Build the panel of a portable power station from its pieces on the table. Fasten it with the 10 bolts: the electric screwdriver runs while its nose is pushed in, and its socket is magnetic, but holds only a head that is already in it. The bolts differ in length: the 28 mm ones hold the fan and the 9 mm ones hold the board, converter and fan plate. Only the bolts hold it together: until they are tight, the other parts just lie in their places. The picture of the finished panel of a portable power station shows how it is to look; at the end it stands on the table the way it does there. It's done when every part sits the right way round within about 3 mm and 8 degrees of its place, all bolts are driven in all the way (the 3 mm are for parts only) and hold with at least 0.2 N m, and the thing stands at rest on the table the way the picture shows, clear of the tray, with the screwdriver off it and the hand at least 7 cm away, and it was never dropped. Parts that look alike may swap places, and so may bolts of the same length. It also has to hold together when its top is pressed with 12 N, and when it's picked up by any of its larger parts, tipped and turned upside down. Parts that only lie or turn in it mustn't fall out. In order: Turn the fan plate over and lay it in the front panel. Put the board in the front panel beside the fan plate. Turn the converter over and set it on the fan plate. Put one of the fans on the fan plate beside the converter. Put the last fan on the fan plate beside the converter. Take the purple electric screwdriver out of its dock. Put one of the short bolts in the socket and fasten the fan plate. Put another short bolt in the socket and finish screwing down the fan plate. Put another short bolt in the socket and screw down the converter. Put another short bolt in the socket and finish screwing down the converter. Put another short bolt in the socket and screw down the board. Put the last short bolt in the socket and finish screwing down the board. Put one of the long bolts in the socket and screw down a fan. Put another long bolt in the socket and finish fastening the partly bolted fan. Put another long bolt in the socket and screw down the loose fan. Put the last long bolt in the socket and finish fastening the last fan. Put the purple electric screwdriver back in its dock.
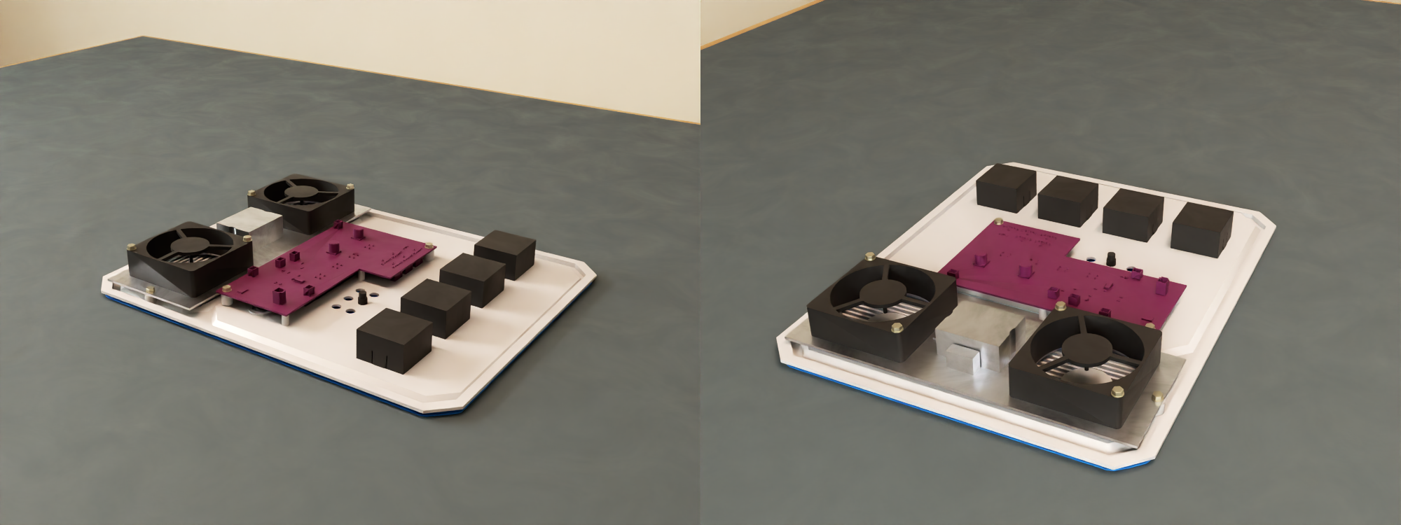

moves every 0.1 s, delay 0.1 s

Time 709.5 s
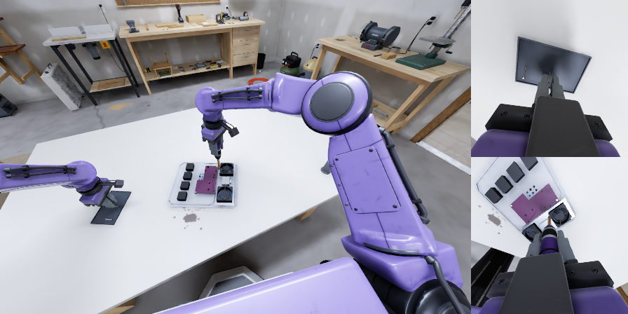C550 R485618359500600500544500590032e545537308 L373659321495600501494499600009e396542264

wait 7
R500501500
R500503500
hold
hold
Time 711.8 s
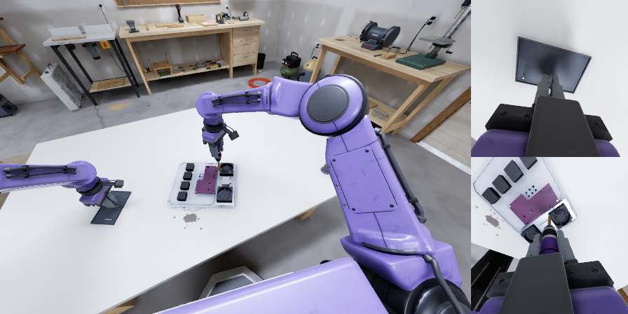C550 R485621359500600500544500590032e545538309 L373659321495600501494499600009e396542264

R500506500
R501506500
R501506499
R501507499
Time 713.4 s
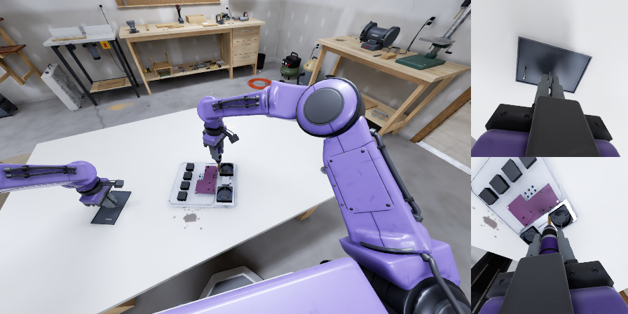C550 R485624359500600500544500590032e543539309 L373658321495600501494499600009e396542265

hold
R501505500
hold
hold
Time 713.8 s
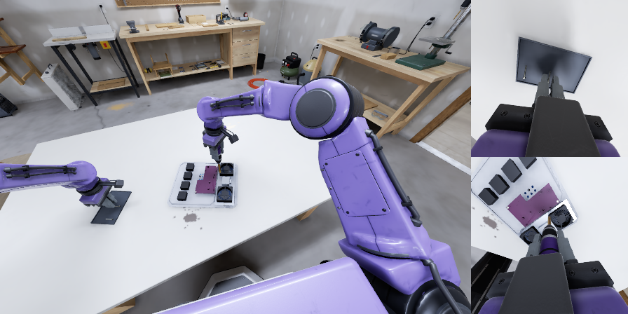C549 R485625359500600500544499590032e541537307 L373658321495600501494499600009e396542265

hold
R500505500
R500505500500500500500
hold
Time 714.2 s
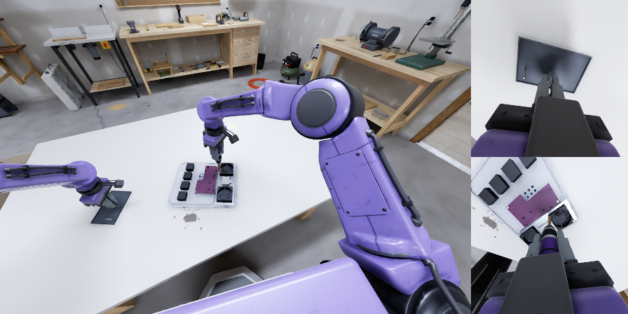C549 R485625359500600500544499590032e541537307 L373658321495600501494499600009e396542265

R501505500
R500505500
R500506500
hold
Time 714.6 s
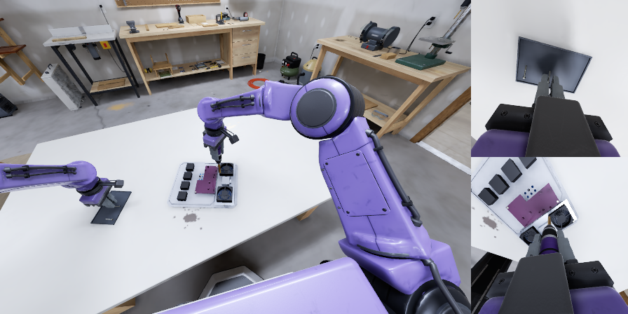C549 R485625359500600501544499590032e541537308 L373658321495600501494499600009e396542265

hold
hold
hold
hold
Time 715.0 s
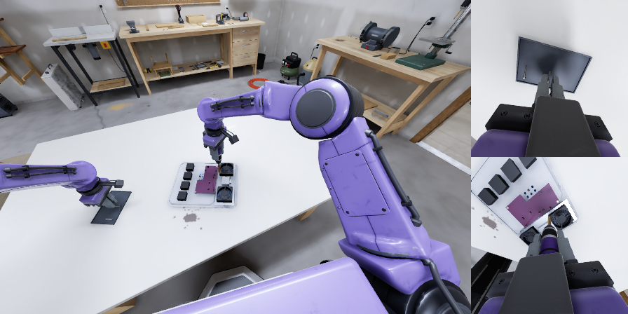C549 R485625359500600501544499590032e540538308 L373658321495600501494499600009e396542265

hold
R500506500
hold
hold
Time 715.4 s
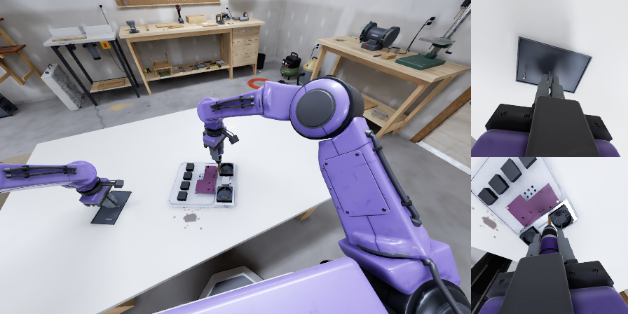C549 R485625359500600501544499590032e540538308 L373658321495600501494499600009e396542265

hold
hold
hold
hold
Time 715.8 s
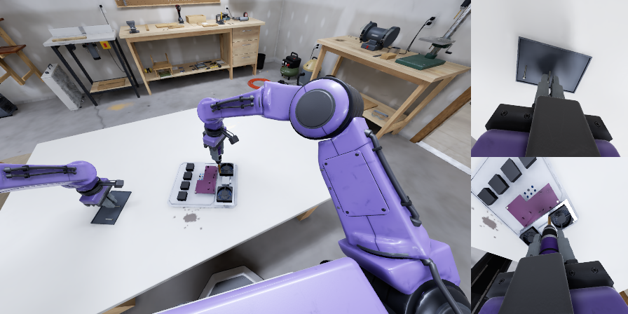C549 R485625359500600501544499590032e540538308 L373658321495600501494499600009e396542265

hold
L500502501
L500506501
L499511500500499500500
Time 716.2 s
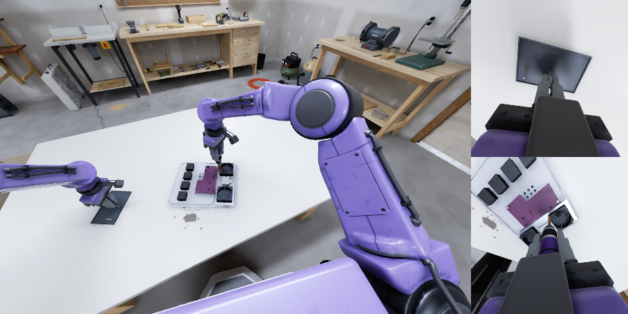C549 R485626359500600501544499590032e540538308 L373659321495600501494499600009e396542265

R500506500 L499514500
L498514500500498499500
L499512501
L499508501
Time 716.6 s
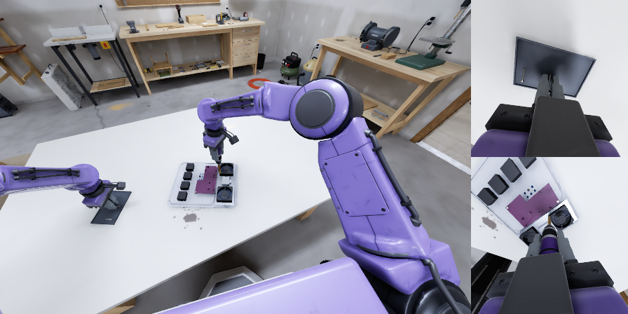C549 R485626359500600501544499590032e540538308 L373663321495600501493499600009e395545267

L500505501
hold
hold
hold
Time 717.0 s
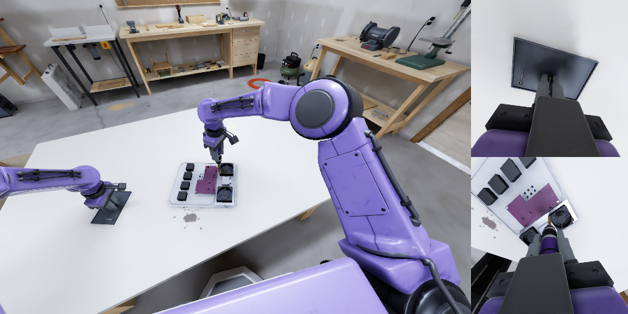C549 R485626359500600501544499590032e540538308 L372665321495600501492499600009e395547267

hold
R500506500
hold
L500501501499500500497
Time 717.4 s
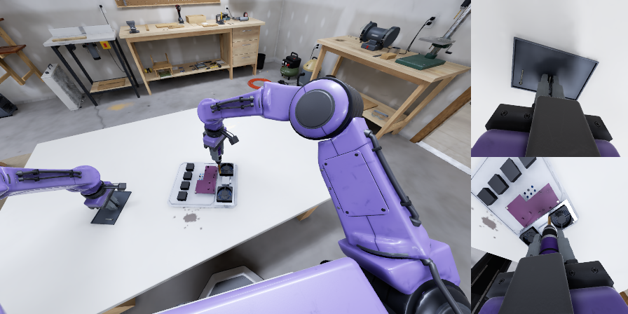C549 R485626359500600501544499590032e540538308 L372665321495600501492499600009e395547267

hold
L500501500500500500497
hold
L500501500
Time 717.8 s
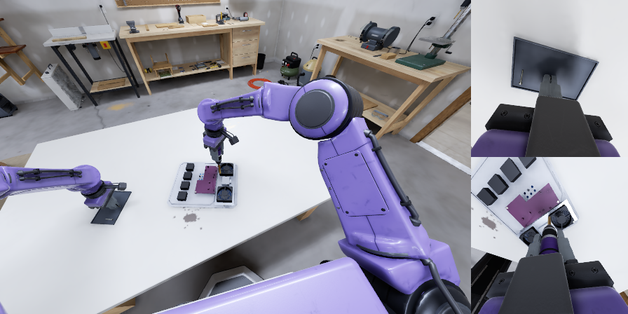C549 R485626359500600501544499590032e540538308 L372665321496600500492500600002e395547267

R500506500
L500501501500500500507
hold
hold
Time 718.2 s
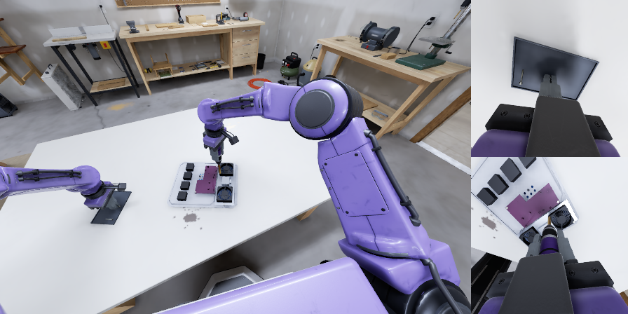C549 R485626359500600501544499590032e540538308 L372665321495600501492499600002e395547267

hold
hold
hold
hold
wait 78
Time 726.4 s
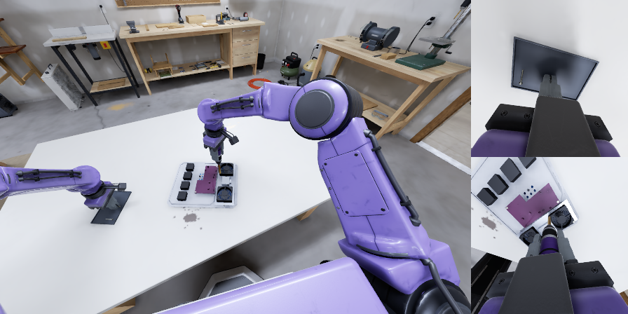C549 R485626359500600501544499590032e540538308 L372665321495600501492499600002e395547267

hold
hold
hold
hold
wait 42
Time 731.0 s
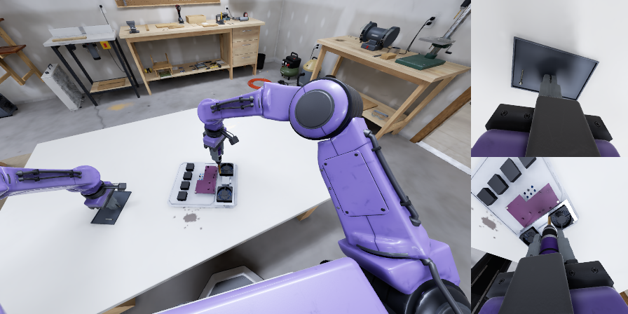C549 R485626359500600501544499590032e540538308 L372665321495600501492499600002e395547267

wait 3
R500505500 L500499501
R500501500 L500490501
R501497500 L503481500499500499500e498488490
R501491500 L515477497499501494500
R501485499 L530480493499501488500
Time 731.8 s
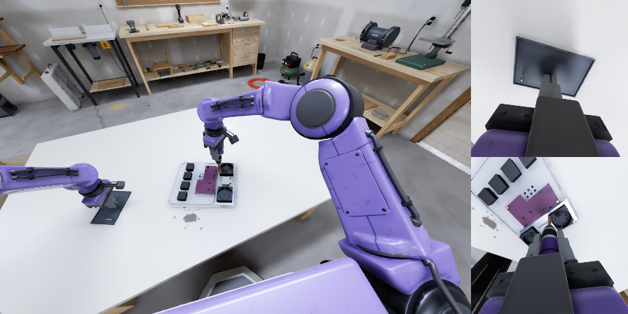C550 R485625359500600500544500590032e541537307 L373661320496600500492499600002e395544266

R500473497 L544487489499501482500
R499464492 L551492487499501479500
R498468475 L554495486499502478500
R496476458 L554496487499502478500e481510480
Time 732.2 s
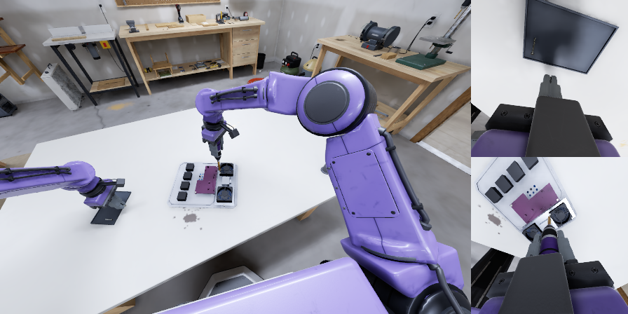C550 R485616357500600501544499590032e542534305 L388656317516599500494501600002e391541258

R495484444 L554496486499502477500
R495486437 L554496485499501477500
R495487435 L555495485499501477500
R496488435 L555494486499501477500
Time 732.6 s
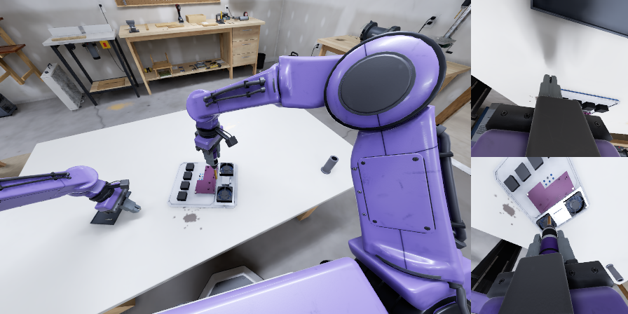C550 R483610338500600501544499590032e545522296 L407654313542591498496504600002e385545252

R496489435e507476469 L554494486499501477500
R495488435 L553494487500501477500
R495488435 L553494487500501477500
R495488437e508485474 L552493487500501477500e489526495
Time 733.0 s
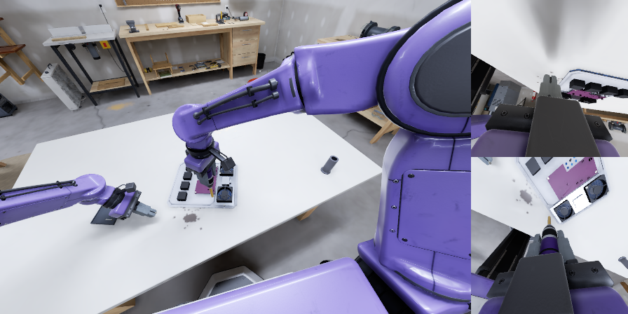C550 R482606316500600501544499590032e547513284 L426652308565576497499505600002e381551249

R496491444e511492486 L552493487499502477500
R497492455e513497499 L552493487499501478500
R498494471e511501505 L553493487499501478500
R499496483e507502507 L552493487499501478500
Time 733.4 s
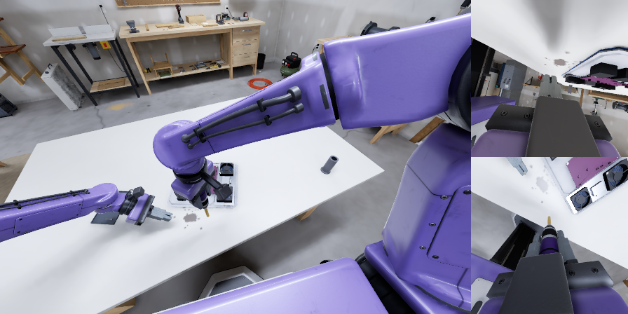C550 R481603297500600501544499590032e551509277 L445650304582556495503506600002e378559248

L551492487499501477500
L550492487499501477500
L547492488500501478500
L544493489500501479500
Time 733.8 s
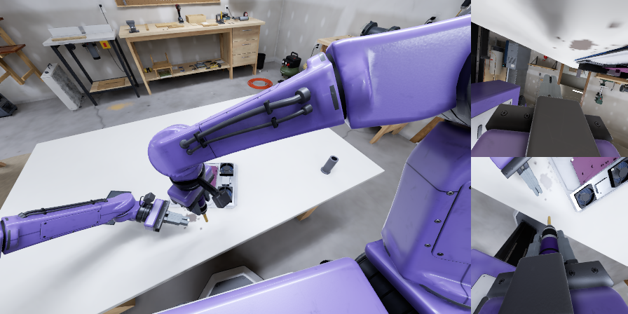C550 R480602294500600500544500590032e553510279 L463647299594532492506505600002e377569251

R500499500 L540493492500500479500
L536494494499500480500
L529496496499500482500
L523497497499501486500
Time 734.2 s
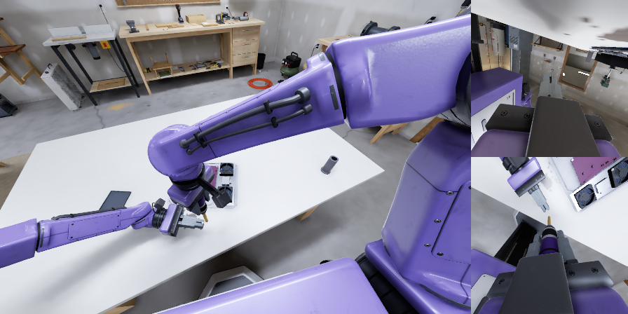C550 R480602294500600500544500590032e552510279 L477644297599508491508504600002e379580255

L514498498500500491500
L507499499
L502500499
hold
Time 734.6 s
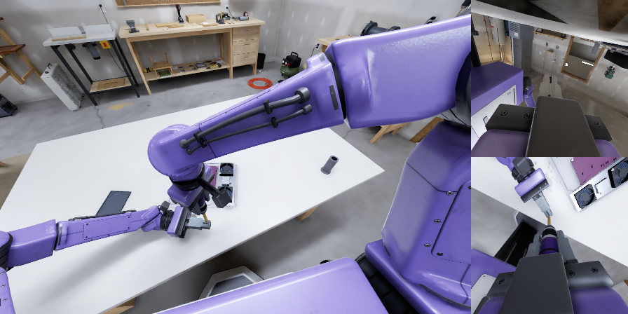C550 R480602294500600500544500590032e552510279 L482644296600498491509503600002e382586258

hold
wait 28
L499497500
L497494501
L497493501
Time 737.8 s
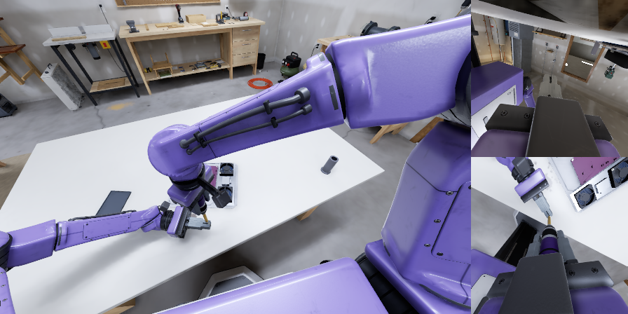C550 R480602294500600500544500590032e552510279 L481643296600498491509503600002e382586258

L497493500
L499494500
hold
L500498500
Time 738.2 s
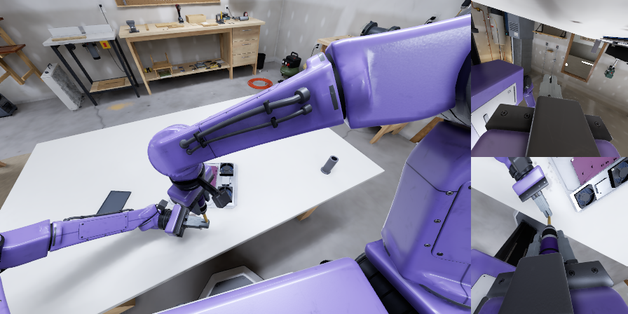C550 R480602294500600500544500590032e552510279 L481641296600498491509503600002e381584257

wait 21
L500499500500500500509
L500498500
L500496500
L500495500500500500509
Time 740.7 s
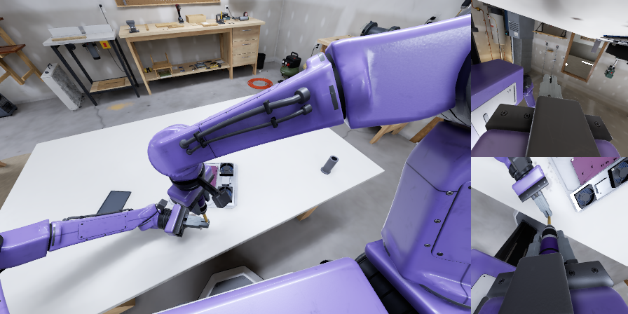C550 R480602294500600500544500590032e552510279 L480641296600498491509503600002e381584257

L500494500
L500493500
L500491499
L501491499500500499509
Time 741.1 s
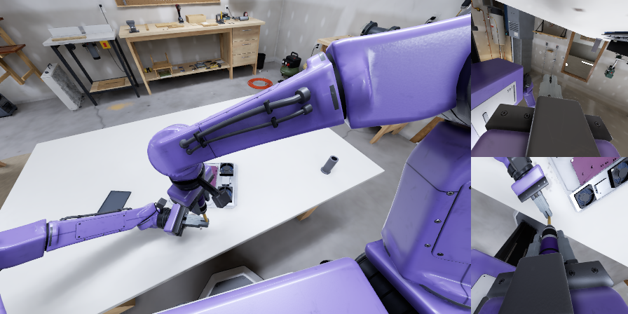C550 R480602294500600500544500590032e553510279 L480639296600498491509503600003e380583256

L500493500
hold
L500496500
L501499500
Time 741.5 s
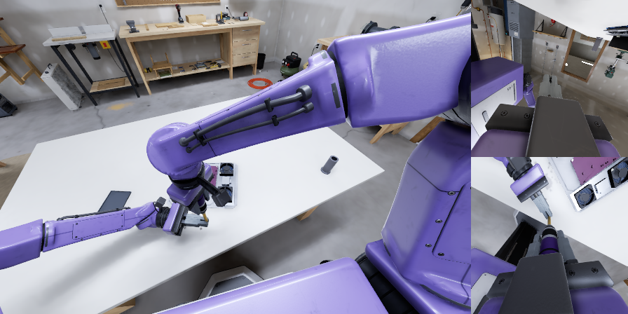C550 R480602294500600500544500590032e553510279 L480637296600498491509503600003e380582256

L501503499
L500504500
hold
hold
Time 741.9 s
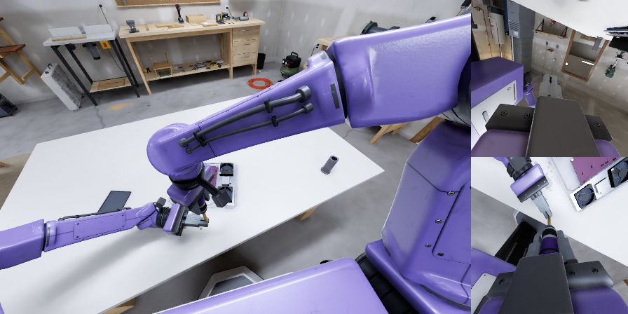C550 R480602294500600500544500590032e552510279 L480638296600498491509503600003e380582256

hold
hold
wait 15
L500500500500500500514
L500500500500500500507
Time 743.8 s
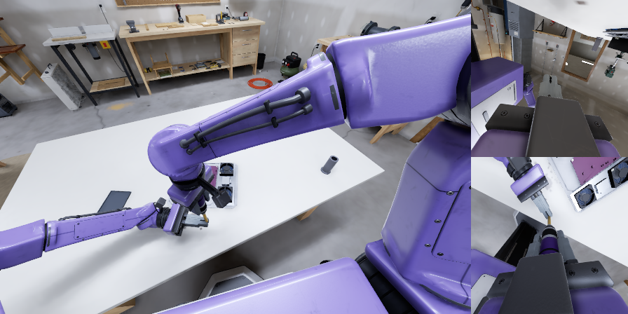C550 R480602294500600500544500590032e552510279 L480638296600498491509503600006e380582256

hold
L499502500
L497504500
L492504500e498504496
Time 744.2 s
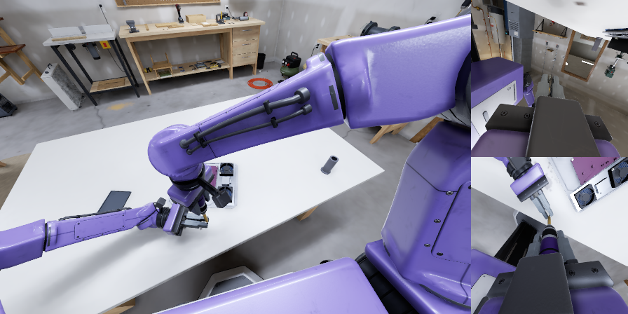C550 R480602294500600500544500590032e552510279 L480638296600498491509503600009e380582256

R501499501 L487503501
R504501509 L479502502500500501500
R509503519 L472502503500500503500
R515506534500501500500 L464504504500500509500
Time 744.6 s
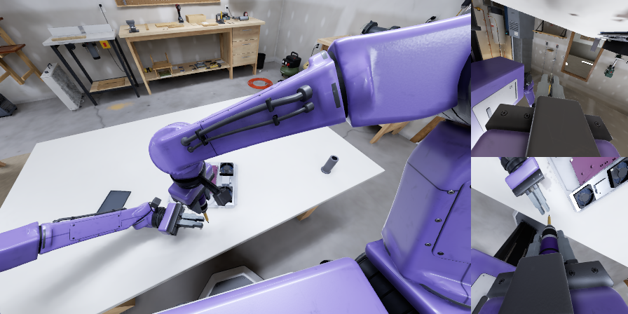C550 R481602296500600500544500590032e553510279 L475639297600498491509503600009e379582254

R520508546 L459505506501500515500
R524509555 L456506506502500519500
R526510558e515512526 L456507505502500522500
R527510559501500500500 L456508505502500523500e493477480
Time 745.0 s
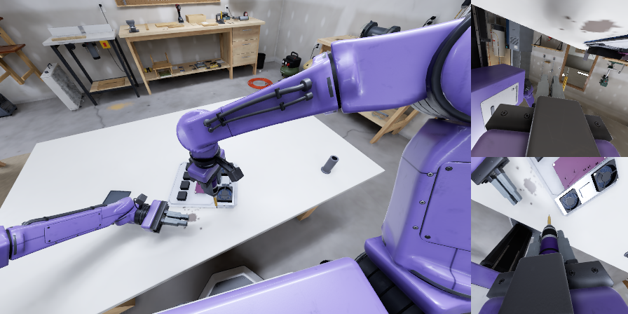C550 R488605312500600500545500590032e556512285 L460641298598516492508503600009e376576248

R526511559 L456508505502500523500
R524511555 L455508505502500523500
R521511549 L454507505502500523500
R515513534 L453507506502500524500
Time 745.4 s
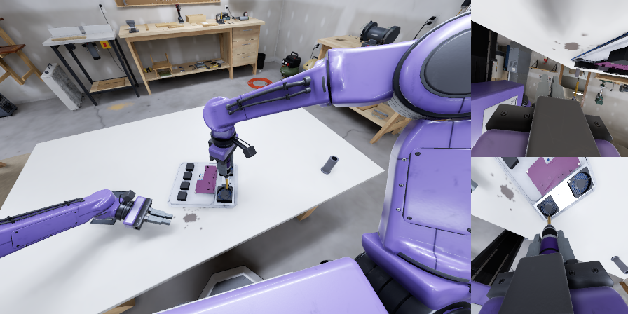C550 R496610332500600500544500590032e561518294 L444644300590542493506503600009e373568241

R509514519 L453507506502500524500
R504510506 L452506505502500524500e500483491
R501504501e502503504 L452506505502500523500
L452506504502500523500
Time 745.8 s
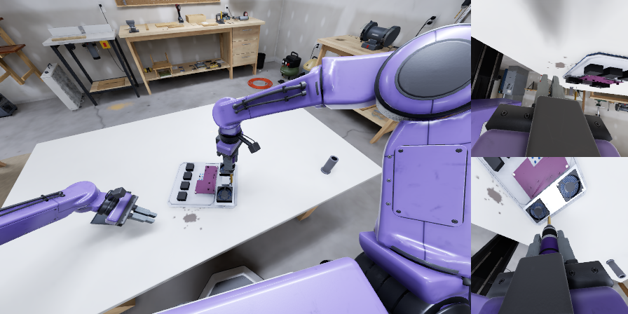C550 R500615339500600501544499590032e561522298 L427647302575566495505503600009e373562236

L452507505502500524500
L452505506501500524500
L452504506501500524500
L451503505502500524500
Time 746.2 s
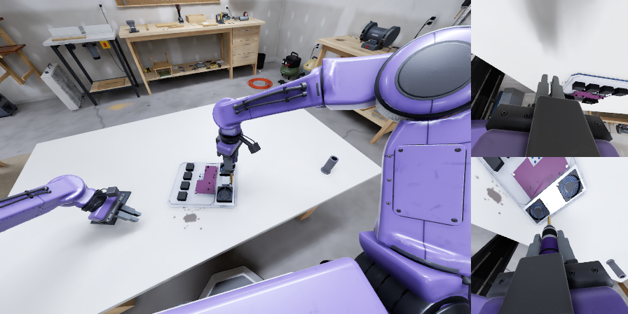C550 R500615339500600501545499589032e562523299 L410649304554584496504502600009e374557234

L450503505502500524500e506482502
L449503505502500524500
L449503505502500524500
L450503505502500524500e509483509
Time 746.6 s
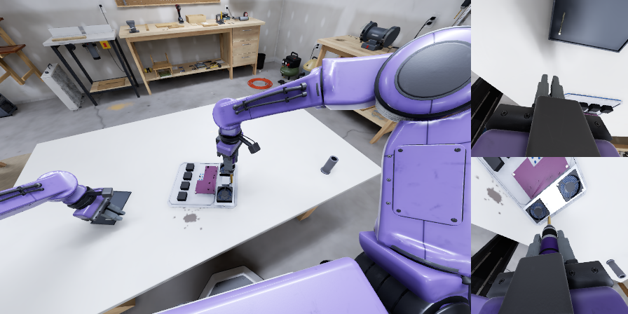C550 R500615339500600501545499590032e562523299 L393650305528596498503501600009e376551235

L452503505502500523500
L457508505502500521500
L465514505502500517500
L478520503501500511500e504503516
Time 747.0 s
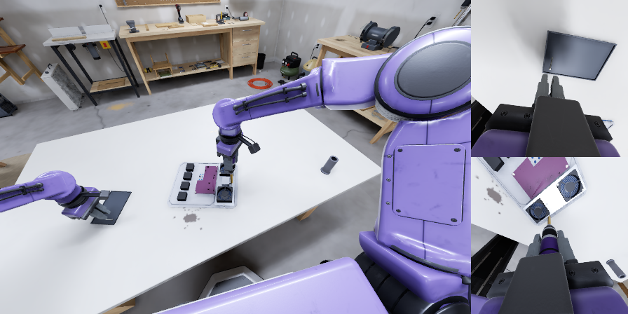C550 R500615339500600501545499590032e562523299 L376652307502600500503500600009e379546238

L490522501
L498515500
L500507500
hold
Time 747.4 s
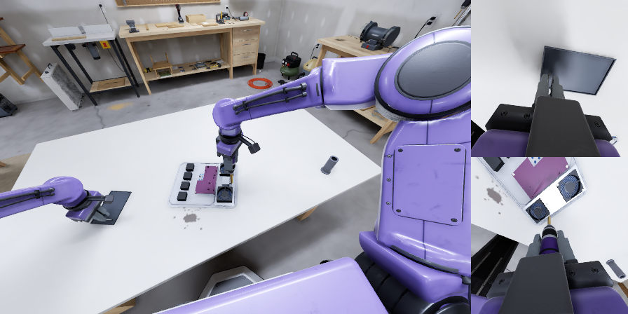C550 R500615339500600501545499590032e562523299 L372659307496600500502500600009e380547243

hold
hold
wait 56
R500501500
R500503500
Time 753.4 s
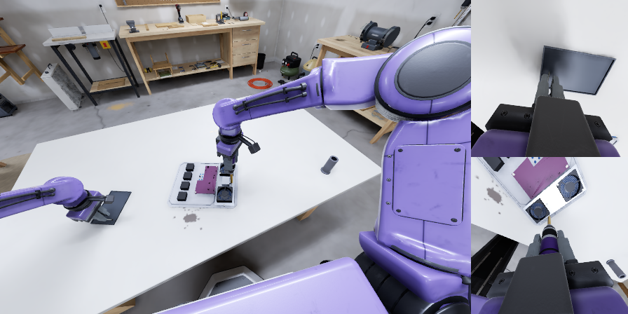C550 R500615339500600501545499590032e562523299 L372659307496600501503499600009e380547243

R501505499
R501506499
R501505499
hold
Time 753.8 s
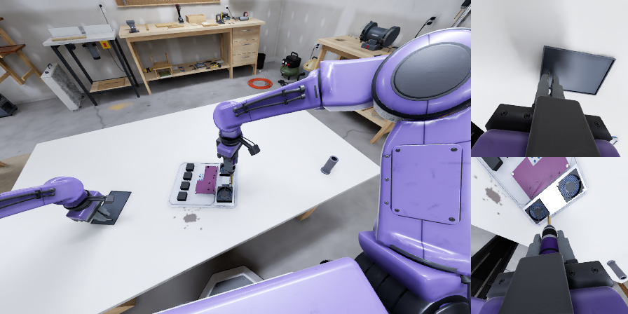C550 R500617339500600501545499590032e562523300 L372659307496600501503499600009e380547243

hold
R500500499
hold
hold
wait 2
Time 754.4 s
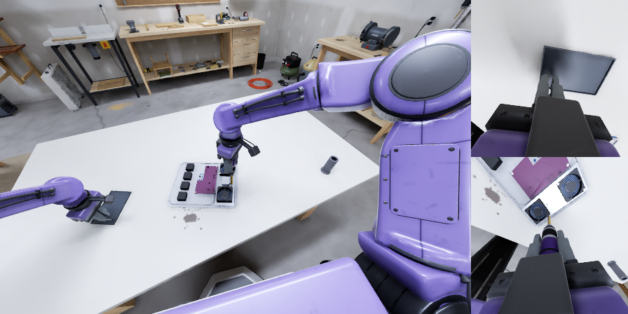C550 R500618339500600501545499590032e562523300 L372659307496600501503499600009e380547243

hold
hold
hold
hold
R500498500
hold
hold
R500499500
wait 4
R500500500
R500502500
R500504500
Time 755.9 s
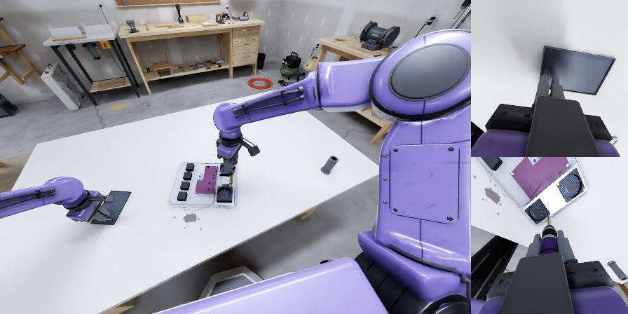C550 R500618339500600501545499590032e562524300 L372659307496600501503499600009e380547243

hold
hold
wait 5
R500501500
R500503500
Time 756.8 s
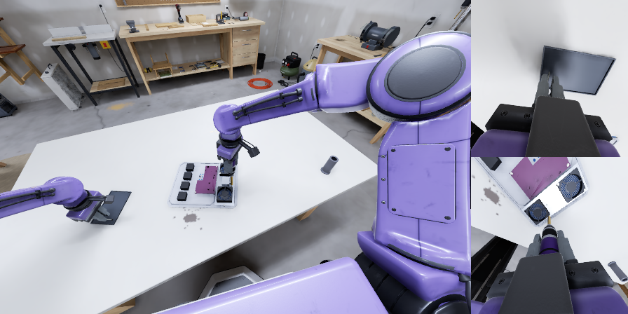C550 R500619339500600501545499590032e561524300 L372659307496600501503499600009e380547243

R500505499
R500505499
R500505499
R500505500
